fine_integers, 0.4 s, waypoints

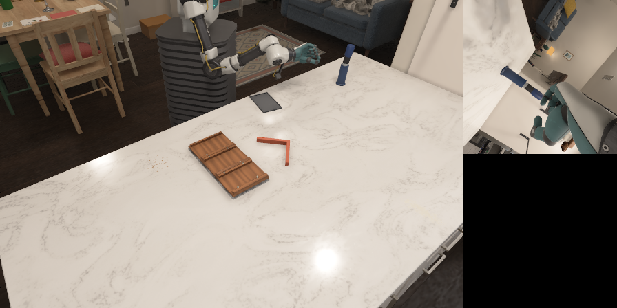R 644 -193 170, 99 -6 -9, 5 100 -6, 13, tips 17 27 106, 17 67 107, 7 43 74, -10 40 66, -22 39 60. Base. Camera 619 -1622 832, -20 71 -67, 96 26 -1
64404,-19308,16987,-11,16615,-911,1315,1696,2698,10640,1746,6706,10750,667,4319,7399,-997,4036,6606,-2153,3901,5970,0,0,0

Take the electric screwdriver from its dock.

64309,-19281,17057,-12,16609,-909,1299,1691,2693,10641,1740,6624,10742,668,4320,7409,-999,4030,6541,-2149,3901,5978,3249,8015,-23
